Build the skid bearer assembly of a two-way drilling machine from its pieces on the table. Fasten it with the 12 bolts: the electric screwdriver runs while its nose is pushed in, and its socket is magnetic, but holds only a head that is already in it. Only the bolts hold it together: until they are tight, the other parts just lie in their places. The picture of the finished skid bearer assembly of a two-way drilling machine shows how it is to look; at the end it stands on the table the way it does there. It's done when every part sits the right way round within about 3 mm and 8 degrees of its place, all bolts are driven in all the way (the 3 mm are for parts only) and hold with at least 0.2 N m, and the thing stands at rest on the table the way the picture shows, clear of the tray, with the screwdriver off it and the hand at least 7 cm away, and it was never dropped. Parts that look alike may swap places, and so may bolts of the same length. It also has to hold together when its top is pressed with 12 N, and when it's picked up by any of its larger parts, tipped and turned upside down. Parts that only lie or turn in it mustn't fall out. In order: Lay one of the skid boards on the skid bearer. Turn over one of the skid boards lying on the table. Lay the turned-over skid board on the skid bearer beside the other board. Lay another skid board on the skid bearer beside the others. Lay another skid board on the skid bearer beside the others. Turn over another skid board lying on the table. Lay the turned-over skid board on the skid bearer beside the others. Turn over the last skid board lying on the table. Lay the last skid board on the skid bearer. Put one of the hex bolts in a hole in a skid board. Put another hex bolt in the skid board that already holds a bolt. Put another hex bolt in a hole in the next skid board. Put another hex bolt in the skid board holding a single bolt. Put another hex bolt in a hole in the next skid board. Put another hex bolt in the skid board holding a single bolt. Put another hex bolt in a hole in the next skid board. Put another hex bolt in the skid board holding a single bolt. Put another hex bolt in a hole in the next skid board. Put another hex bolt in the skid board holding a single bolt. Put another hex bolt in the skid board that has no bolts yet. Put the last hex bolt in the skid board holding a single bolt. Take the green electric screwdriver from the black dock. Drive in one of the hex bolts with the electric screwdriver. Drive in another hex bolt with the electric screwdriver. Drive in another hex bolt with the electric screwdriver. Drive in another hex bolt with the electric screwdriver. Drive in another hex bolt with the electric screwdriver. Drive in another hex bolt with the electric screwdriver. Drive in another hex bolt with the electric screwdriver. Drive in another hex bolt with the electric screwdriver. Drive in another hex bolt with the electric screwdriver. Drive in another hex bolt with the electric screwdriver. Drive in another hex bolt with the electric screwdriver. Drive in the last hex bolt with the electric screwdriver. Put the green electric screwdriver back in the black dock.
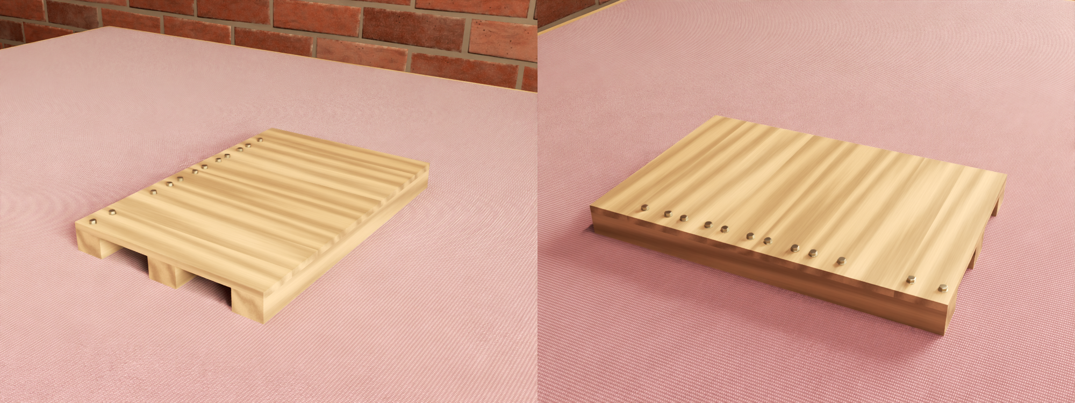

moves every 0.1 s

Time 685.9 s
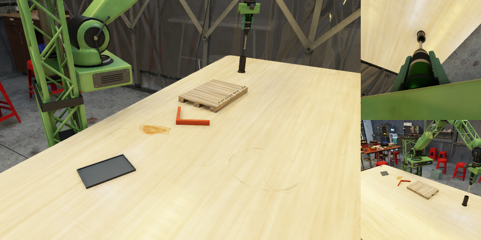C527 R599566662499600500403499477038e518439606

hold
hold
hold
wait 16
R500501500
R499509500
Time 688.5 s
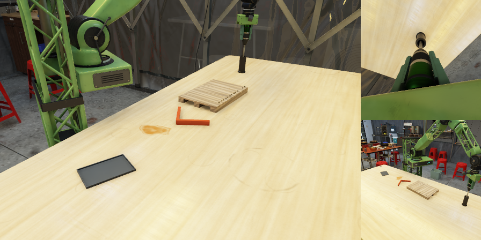C527 R598581662499600500403499477038e523445610

R500527500
R500525500
R500520500
R500514500
R500507500
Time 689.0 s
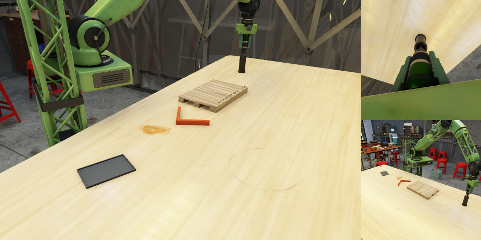C527 R598594662499600500403499477038e527452613

hold
hold
hold
hold
R500500500
R500502499
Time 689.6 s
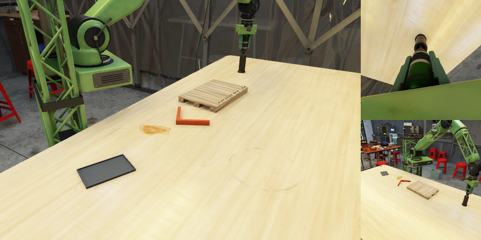C527 R598594662499600500403499477038e527453613

R500505499
R500505500
R500505500
R500504500
R500504500
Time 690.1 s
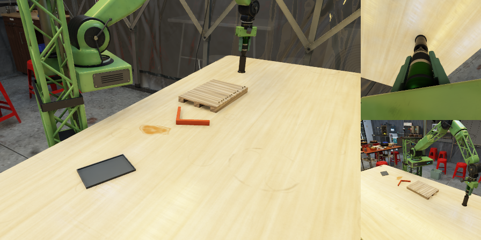C527 R598598662499600500403499477038e528454613

R500505500
R500505500
R500504500
R500503500
R500502500
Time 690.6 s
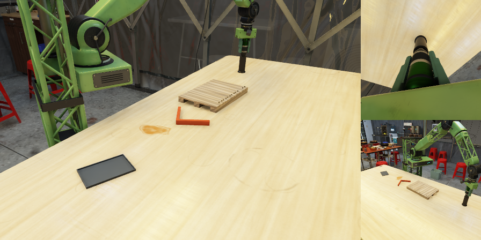C527 R598600662499600500403499477038e529456614

R500502500
hold
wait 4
R501502500500500500523
R501503500
hold
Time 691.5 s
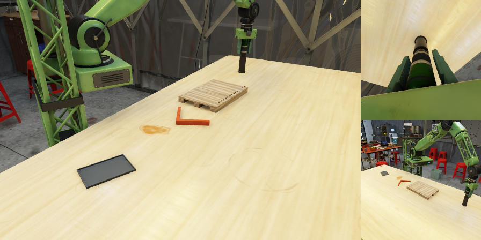C527 R598601662499600500403499477060e529457614

hold
hold
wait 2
R499493500
R499483500
R499472500
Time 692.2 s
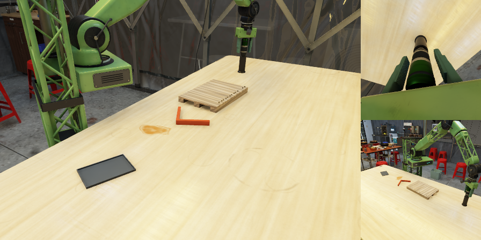C527 R598599662499600500403499477061e528454613

R500465500
R500462500
R500462500
R500467501
R500472500
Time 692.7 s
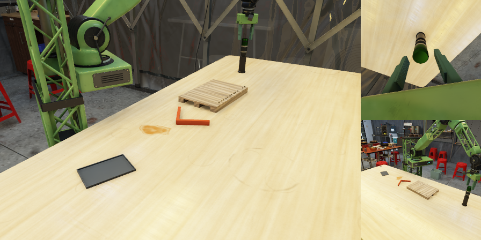C527 R598578662499600500403499477061e522444609

R500478500
R500483500
R500489500
hold
hold
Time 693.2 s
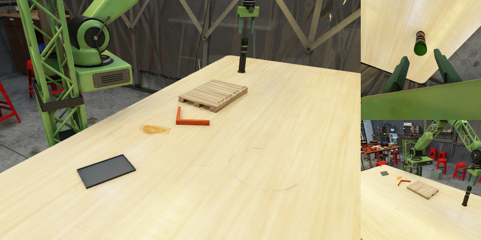C527 R598570662499600500403499477061e520440608

hold
hold
hold
hold
hold
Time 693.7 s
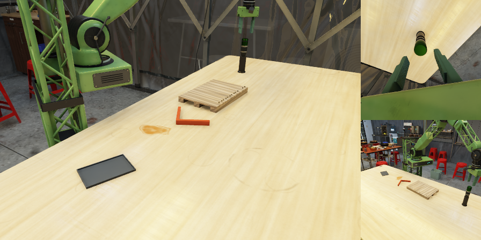C527 R598571662499600500403499477061e520440608

hold
hold
hold
hold
hold
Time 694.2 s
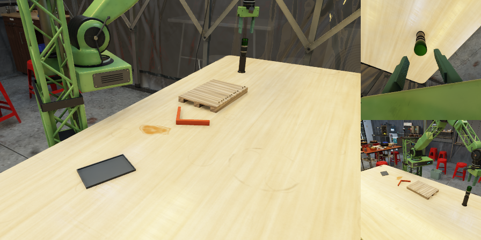C527 R598571662499600500403499477061e520440608

done
